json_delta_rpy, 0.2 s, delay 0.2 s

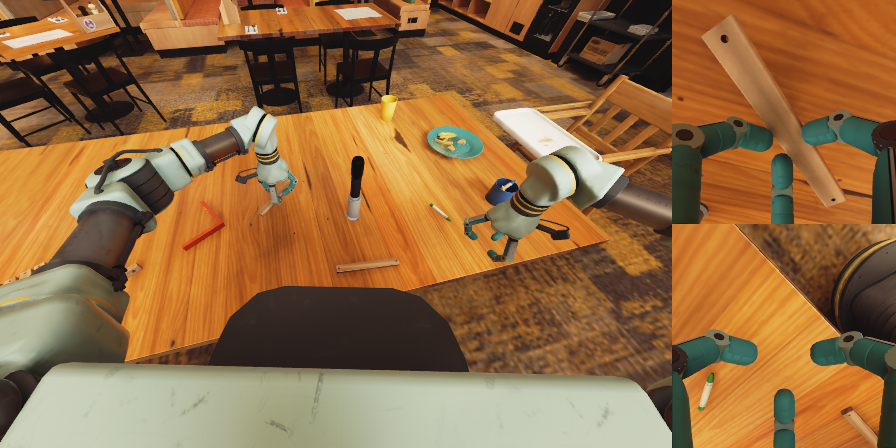R 406 -381 92, 0 1 -100, -49 87 1, 46, tips 0 -31 133, 27 16 133, -26 16 132. L 594 193 58, 0 0 -100, 46 89 0, 23, tips 0 24 133, 14 -10 132, -14 -10 132. Base. Camera 99 0 595, 58 1 -81, 2 -100 0

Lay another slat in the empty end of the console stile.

{"left": {"position": {"x": -18.2, "y": 41.3, "z": -0.7}, "rotation": {"roll": -0.3, "pitch": -0.2, "yaw": 7.0}, "grip": 0.06}}
